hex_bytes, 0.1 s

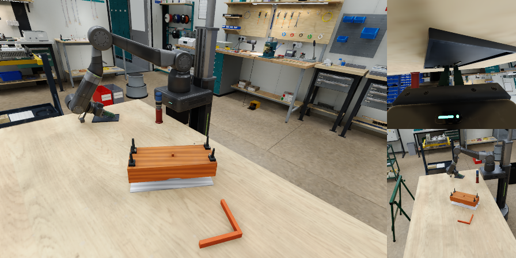R -470 534 1108, 62 54 56, -67 0 74, 10. Base. Camera 552, 3 48 88, 100 -7 0

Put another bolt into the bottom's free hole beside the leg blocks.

800800800800800800FFF800800800
